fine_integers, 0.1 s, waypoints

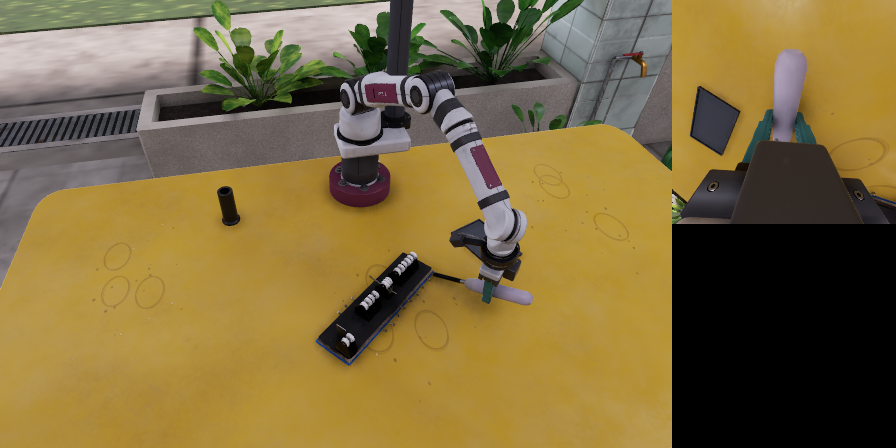R 455 187 45, -17 16 -97, 69 -69 -23, 30. Camera 1053 -237 860, -73 11 -68, 18 98 -2
45468,18703,4548,-26985,-11190,1375,2989

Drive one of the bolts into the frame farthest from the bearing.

46550,19641,5152,-27015,-11227,1310,5
